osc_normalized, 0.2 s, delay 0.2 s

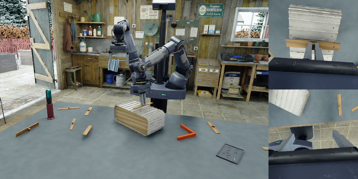R 360 -264 379, 0 0 -100, 0 -100 0, 110. L 549 -44 164, 9 15 -98, 85 -52 0, 7. Base. Camera 1640 137 567, -94 -21 -28, -22 97 3

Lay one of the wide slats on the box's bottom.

[0.000, 0.000, 0.000, 0.000, 0.000, 0.000, -1.00, -0.005, 0.009, -0.030, 0.000, 0.000, 0.000, 1.00, 0.000, 0.000, 0.000]
